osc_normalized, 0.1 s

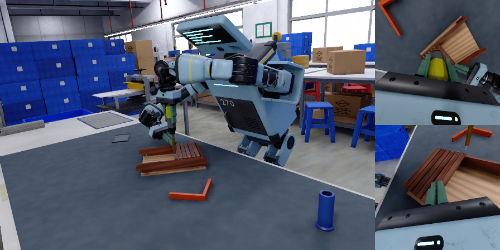R 457 -83 81, -16 85 -50, 98 18 0, 4. L 543 53 237, 0 0 -100, 9 -100 0, 33. Base. Camera 1129 1002 513, -56 -79 -27, -80 59 -8

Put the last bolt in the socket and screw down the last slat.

[0.000, 0.000, 0.000, 0.000, 0.000, 0.000, 0.88, 0.000, 0.000, -0.006, 0.000, 0.000, 0.000, 0.97, 0.000, 0.000, 0.000]
